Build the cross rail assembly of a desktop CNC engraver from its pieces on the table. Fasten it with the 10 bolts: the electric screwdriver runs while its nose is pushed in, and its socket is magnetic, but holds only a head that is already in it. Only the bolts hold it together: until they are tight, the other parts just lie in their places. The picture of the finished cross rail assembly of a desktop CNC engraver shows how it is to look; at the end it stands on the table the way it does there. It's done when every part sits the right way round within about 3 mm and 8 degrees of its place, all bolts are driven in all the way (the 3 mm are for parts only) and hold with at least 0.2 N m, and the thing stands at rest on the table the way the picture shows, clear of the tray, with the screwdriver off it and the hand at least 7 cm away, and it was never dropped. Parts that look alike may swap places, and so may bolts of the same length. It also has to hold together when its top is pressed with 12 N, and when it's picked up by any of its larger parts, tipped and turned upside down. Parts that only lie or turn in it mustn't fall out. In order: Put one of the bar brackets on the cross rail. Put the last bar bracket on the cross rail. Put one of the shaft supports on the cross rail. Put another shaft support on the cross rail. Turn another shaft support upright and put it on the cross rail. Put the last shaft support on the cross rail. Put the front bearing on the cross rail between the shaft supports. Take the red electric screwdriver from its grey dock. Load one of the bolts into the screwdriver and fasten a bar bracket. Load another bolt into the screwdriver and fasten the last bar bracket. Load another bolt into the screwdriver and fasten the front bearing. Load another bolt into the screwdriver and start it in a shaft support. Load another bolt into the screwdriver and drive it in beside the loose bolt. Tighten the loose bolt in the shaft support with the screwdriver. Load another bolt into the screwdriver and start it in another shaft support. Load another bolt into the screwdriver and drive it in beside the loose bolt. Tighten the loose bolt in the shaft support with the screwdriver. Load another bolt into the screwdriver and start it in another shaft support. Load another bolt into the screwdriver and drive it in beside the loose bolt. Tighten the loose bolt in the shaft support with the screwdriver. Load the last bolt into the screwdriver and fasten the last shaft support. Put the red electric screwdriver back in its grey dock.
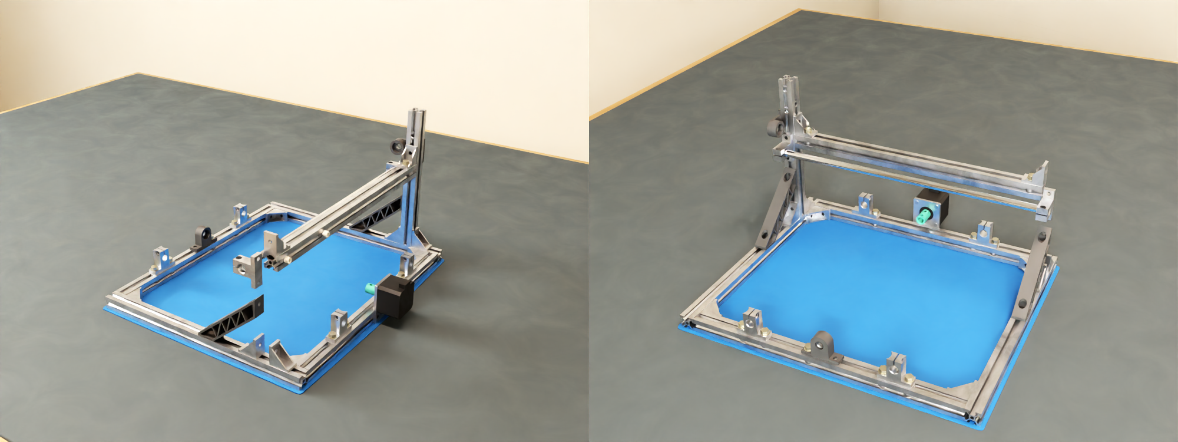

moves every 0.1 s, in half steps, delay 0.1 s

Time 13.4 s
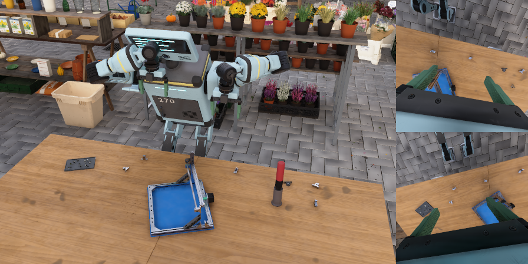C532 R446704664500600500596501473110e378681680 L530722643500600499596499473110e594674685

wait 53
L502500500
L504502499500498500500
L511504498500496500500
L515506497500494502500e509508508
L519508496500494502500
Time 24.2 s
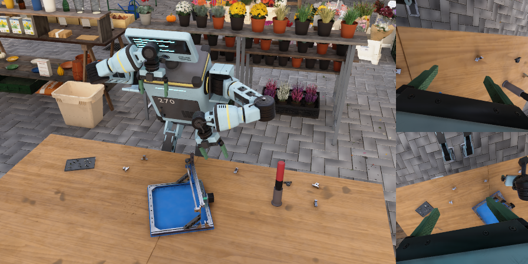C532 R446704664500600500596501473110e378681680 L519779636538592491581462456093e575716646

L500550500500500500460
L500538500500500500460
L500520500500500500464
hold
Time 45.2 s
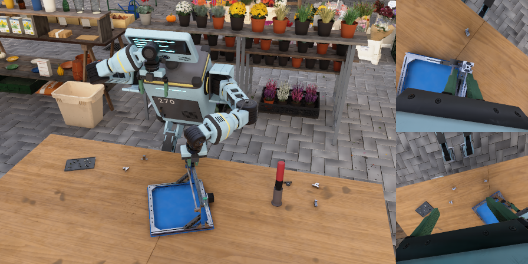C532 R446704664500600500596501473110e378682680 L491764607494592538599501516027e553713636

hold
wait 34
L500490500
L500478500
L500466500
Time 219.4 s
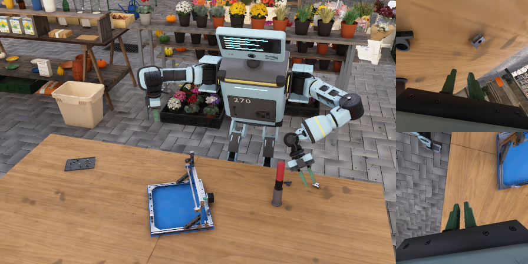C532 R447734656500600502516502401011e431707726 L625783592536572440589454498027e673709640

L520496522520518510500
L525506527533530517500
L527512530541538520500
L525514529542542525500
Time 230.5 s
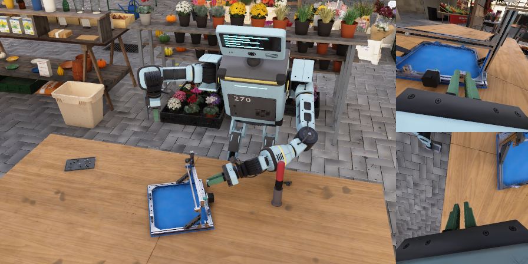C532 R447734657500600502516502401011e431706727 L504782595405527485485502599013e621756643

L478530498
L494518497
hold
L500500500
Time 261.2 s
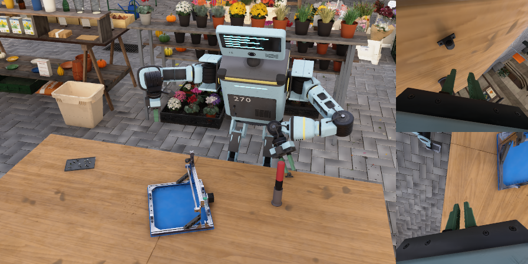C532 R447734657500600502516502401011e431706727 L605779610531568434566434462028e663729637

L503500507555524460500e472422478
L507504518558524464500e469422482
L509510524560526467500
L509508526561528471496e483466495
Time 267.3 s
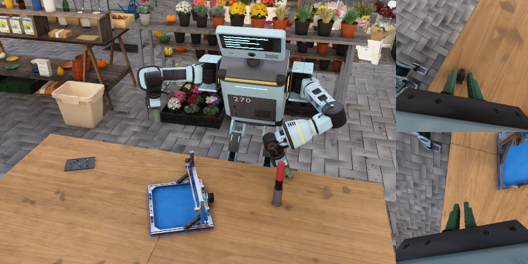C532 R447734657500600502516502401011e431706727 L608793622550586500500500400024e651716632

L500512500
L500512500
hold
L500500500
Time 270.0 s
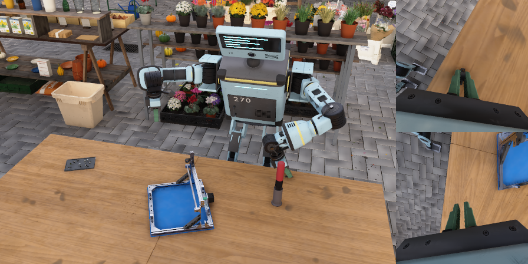C532 R447734657500600502516502401011e431706727 L608795622550586500500500400010e651717632

L494468491
L480454478499510504500
L459450457503522507500
L444452442505534507500
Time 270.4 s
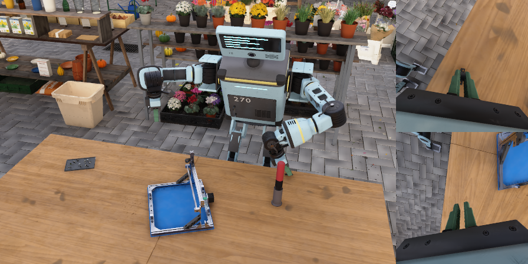C532 R447734657500600502516502401011e431706727 L605788619549587497495500400010e649712631

L437460435502540509500
L438464433500544510500e464474497
L438464431500548508500
L440466431501550506500
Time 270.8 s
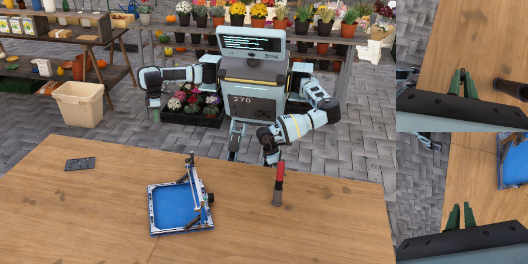C532 R447734657500600502516502401011e431706727 L592778604541590486465501406010e641707630

L440468433499552506500
L439466435497554506500
L440466433497554504500
L440466433496552501500e465482501
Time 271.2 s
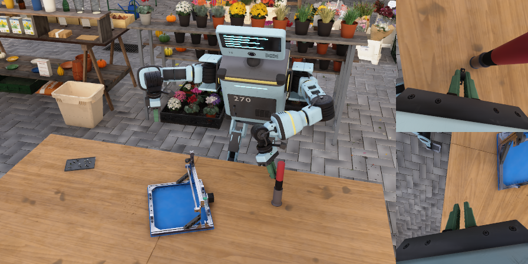C532 R447734657500600502516502401011e431706727 L579771590530591472432499427010e634705630

Re500504498 L440464433494552499500
L437464435492550498500
L432462430490548498500
L436474432491544496500
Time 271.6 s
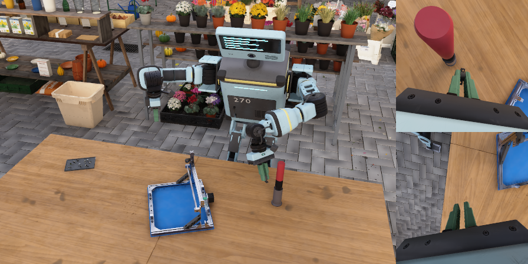C532 R447734657500600502516502401011e431706727 L564763574516589458408498461010e624703631

L439472435491538496500
L451474448493530496500
L465480462494520497500
L478488475496512499500
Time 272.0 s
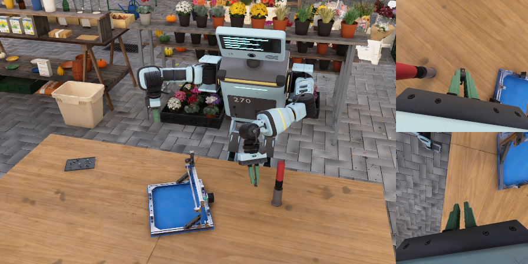C532 R447734657500600502516502401011e431706727 L554757562509586451402500483010e613704633

hold
hold
hold
hold
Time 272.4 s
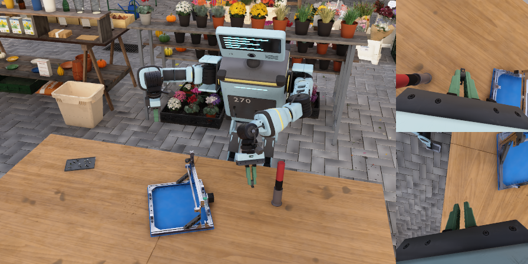C532 R447734657500600502516502401011e431706727 L553756561507586450401500485010e612704633

hold
L500500500 B500499500
B501496500
B502493500
B503490500
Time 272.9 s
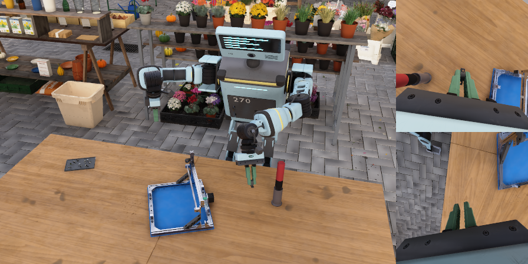C532 R445734657500600502516502401011e430706727 L552756561507586450401500485010e610704633

B503487500
B504483500
B504481500
B505478500
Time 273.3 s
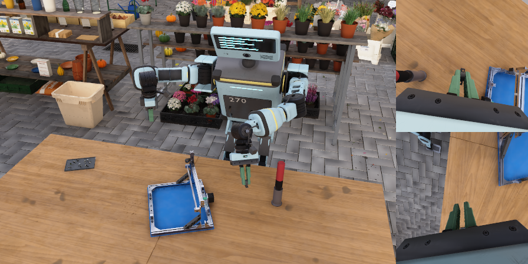C532 R438734657500600502516502401011e423706727 L544756561507586450401500485010e603704633

B506475500
B506473500
B507471499
B507469499
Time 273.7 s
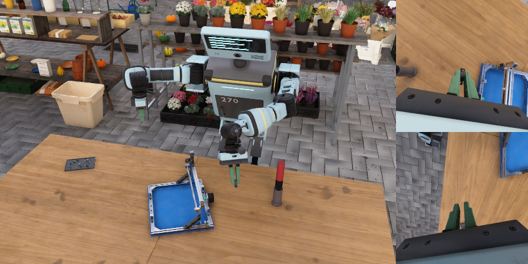C532 R426734658500600502516502401011e411707728 L532756562507586450401500485010e591704634

B508467500
B508465500
B509464500
B509463500
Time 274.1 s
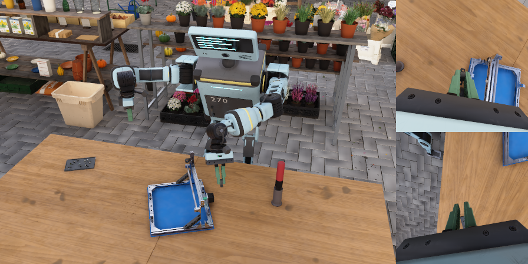C532 R411734659500600502516502401011e396706729 L517756562507586450401500485010e576704634

B509462500
B509461500
B509460499
B509460499
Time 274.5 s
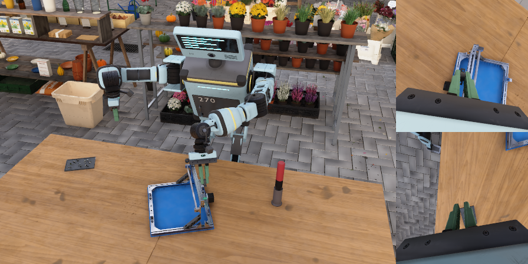C532 R394734660500600502516502401011e378706730 L499756563507586450401500485010e558704635

B509461500
B509461500
B509461500
B509462500
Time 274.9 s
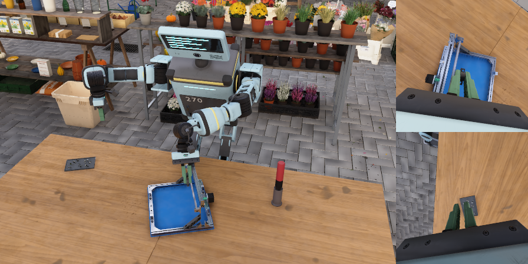C532 R376734661500600502516502401011e361706731 L482756564507586450401500485010e541704636

B509464500
B509465500
B508466500
B507468499
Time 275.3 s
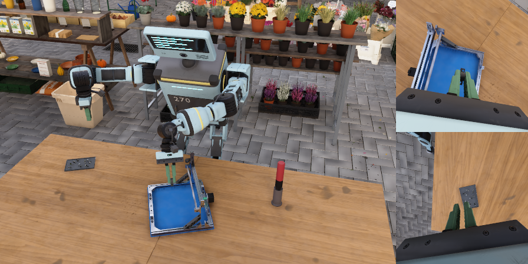C532 R360734661500600502516502401011e345706731 L466757565507586450401500485010e525704637

B507470499
B507473500
B506475500
B505477500
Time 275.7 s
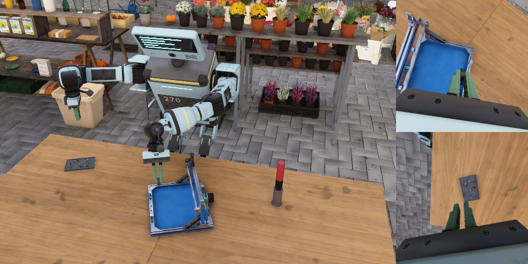C532 R348734662500600502516502401011e333707732 L453757566507586450401500485010e512704638

B504480500
B504483500
B504486500
B503489500
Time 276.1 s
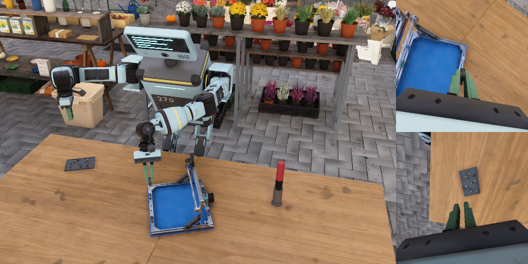C532 R340734663500600502516502401011e325706733 L445756566507586450401500485010e504704638

B502492500
B501495500
hold
hold
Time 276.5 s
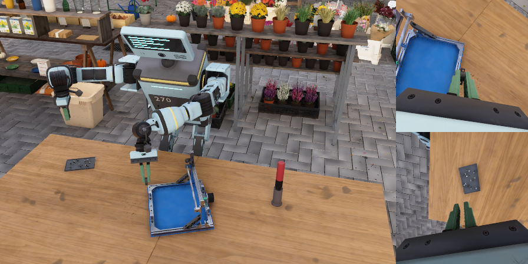C532 R337734663500600502516502401011e322707733 L443756566507586450401500485010e502704638

hold
hold
hold
hold
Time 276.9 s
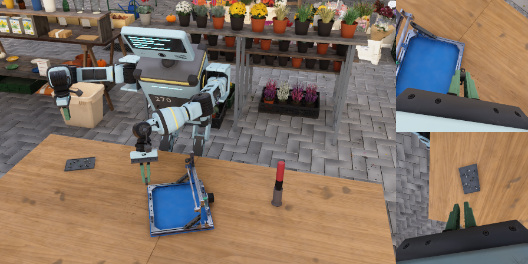C532 R337734663500600502516502401011e322706733 L443757566507586450401500485010e502704638

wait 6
L500502500
L502520498
L503544496
L505570495
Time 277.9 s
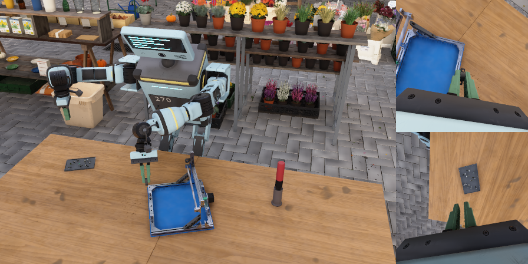C532 R337734663500600502516502401011e322706733 L443759566507586450401500485010e502707638

L505588493
L507600495
L506598499498500500500
L504578501e489538504
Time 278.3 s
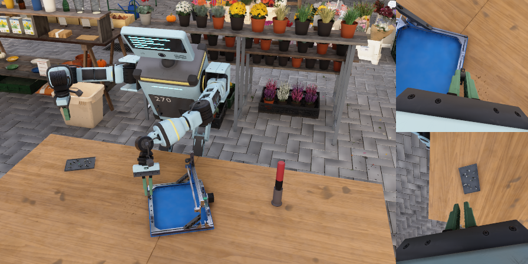C532 R337734663500600502516502401011e322707733 L445779565508586450401500485010e501718638

L502552500
L500526500500500500500
hold
hold
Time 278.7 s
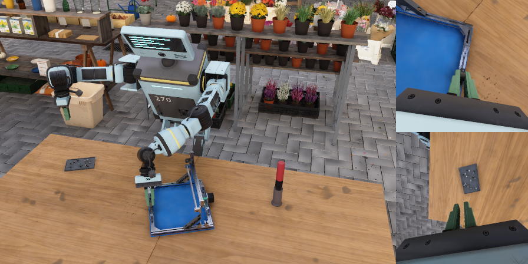C532 R337734663500600502516502401011e322706733 L445789565508586449401500485010e500722639

hold
hold
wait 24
L502502502
L501504504
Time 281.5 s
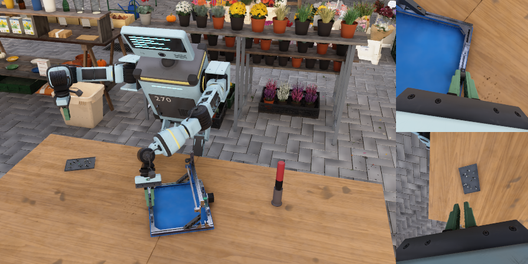C532 R337734663500600502516502401011e322706733 L445789565508586449401500485010e500722639

L501506504
L500510502
L500510500
L500508500
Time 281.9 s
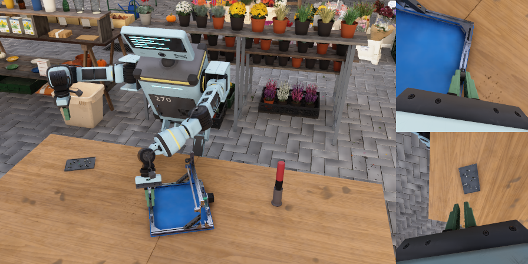C532 R337734663500600502516502401011e322706733 L445790566508586449401500485010e500723639

L500508500
L500510500
L500500502
hold
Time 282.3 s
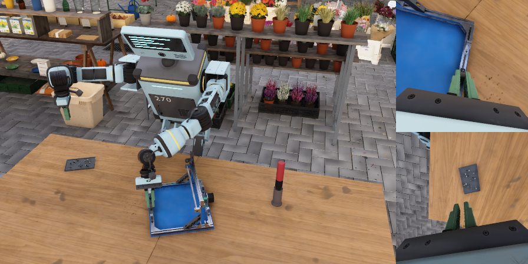C532 R337734663500600502516502401011e322706733 L445791566508585449401500485010e500723639

hold
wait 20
L500500500
hold
L500502498
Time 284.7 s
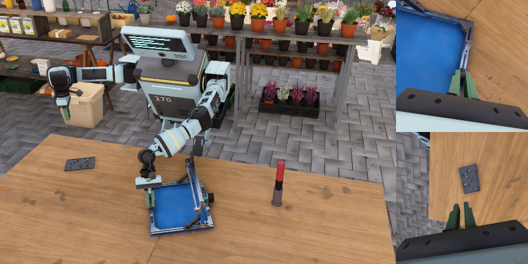C532 R337734663500600502516502401011e322706733 L445790566508586449401500485010e500723639

L500504498
L500504498
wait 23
L500506500
hold
L498508498
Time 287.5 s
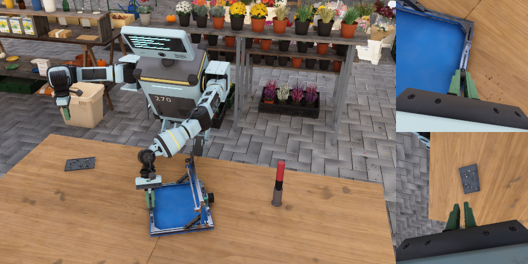C532 R337734663500600502516502401011e322706733 L445791566508586449401500485010e500723639

hold
hold
hold
hold
hold
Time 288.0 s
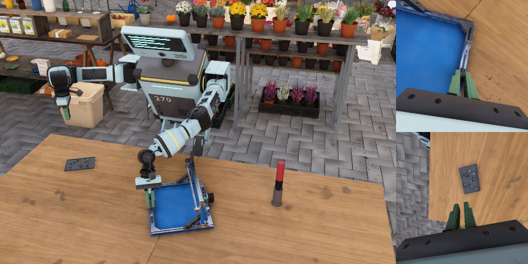C532 R337734663500600502516501401011e322706733 L445791566508586449401500485010e499723639

L498508498500500500515
L498506498500500500509
L498504498
hold
L502496500
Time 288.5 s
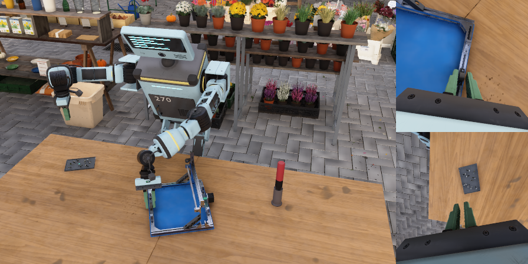C532 R337734663500600502516502401011e322706733 L445791565508586449401500485019e499724639

hold
hold
hold
hold
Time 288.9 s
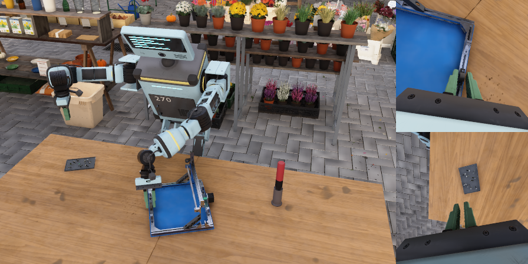C532 R337734663500600502516502401011e322706733 L445791565508586449401500485019e499723639

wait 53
L498494500
L498484500
L498472500
L502462498
L521452496502500500500
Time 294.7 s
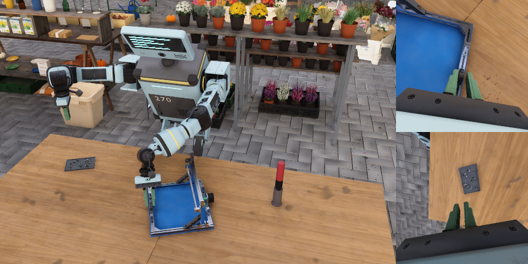C532 R337734663500600502516502401011e322706733 L445787565508586449401500485019e500720638

L546446493504498503500
L570446487506496503500
L583452484507496504500e576464486
L589456483509496504500
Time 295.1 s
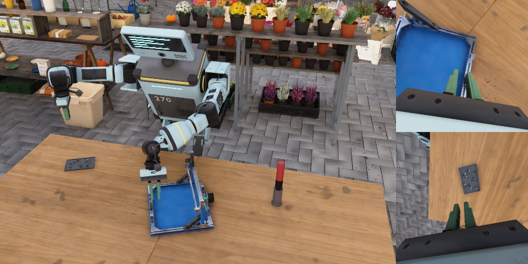C532 R337734663500600502516502401011e322706733 L458774563507587452402499483019e515713635

L593456486509494504504
L593456484509494504500
L589458483511494504504
L587458482511494504500e552478506
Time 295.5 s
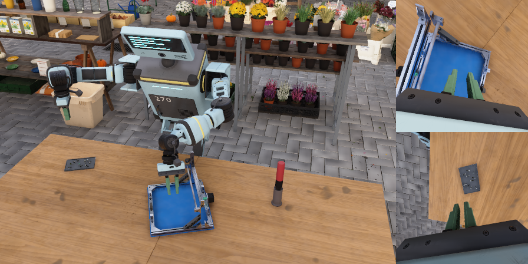C532 R337734663500600502516502401011e322706733 L476766560507590458402497479025e530708635

L589456483509494504504
L589458483509492504500
L591464485513492505503
L592458488511492504500
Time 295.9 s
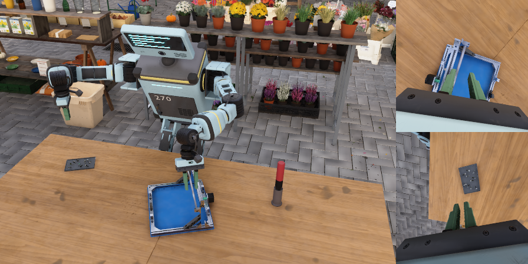C532 R337735663500600502516502401011e322705733 L495757557506594465404496474032e540704637

L595460494512492502504
L597462505512492502500e542480512
L600466509511492504503
L600472518511492504500
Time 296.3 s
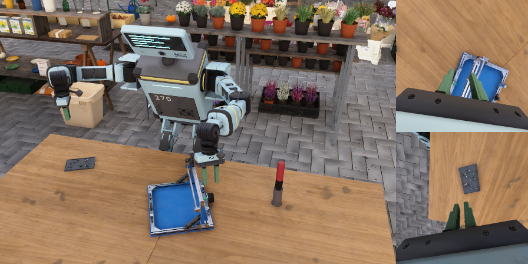C532 R337734663500600502516501401011e322705733 L519748557504597475406495467039e550701640

L595478523514492503504
L593478526512492502500
L593480526512492502503
L597480527512492502500
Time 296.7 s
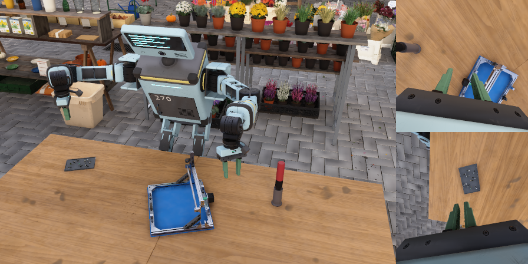C532 R337734663500600502516502401011e322705733 L537744562503598483408496462046e560700644

L595480527512494502503
L595480527510494502500e531488520
L595478527510494502500
L594476529510492502500
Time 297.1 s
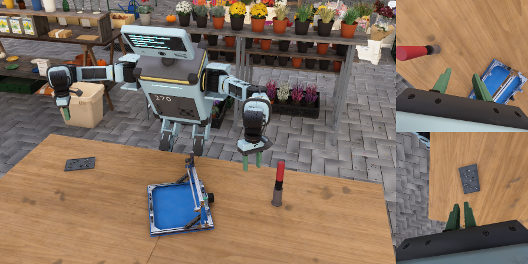C532 R337735663500600502516502401011e322707733 L558740568502600491410498457049e567699648

L595476527510494502500
L591484526508496500500
L582488526506496499500
L567496521506496501500
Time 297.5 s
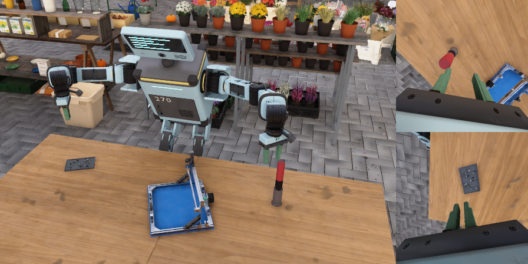C532 R337734663500600502516502401011e322707733 L577735574501600498412500453049e569697650

L548506514
L524508505
hold
hold
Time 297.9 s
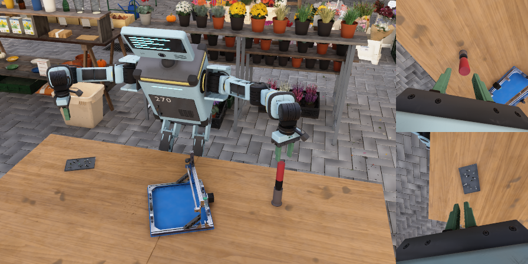C532 R337734663500600502516502401011e322707733 L586736577500600500412500452049e569698650

L500500500
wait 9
L500502500
L494510497
L489524494500500498500
